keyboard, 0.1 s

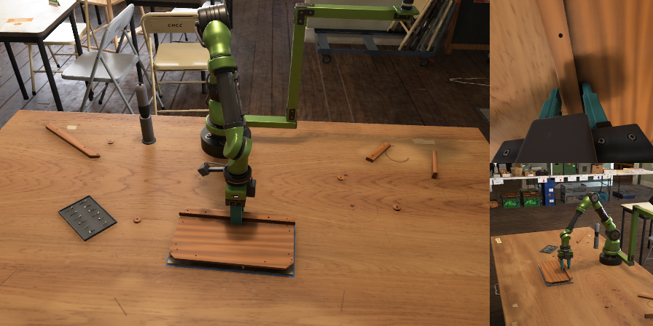R -12 792 796, 0 100 0, -11 0 -99, 36. Camera 830, 1 61 79, 100 -1 0

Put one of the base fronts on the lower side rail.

> d1 r8 w1
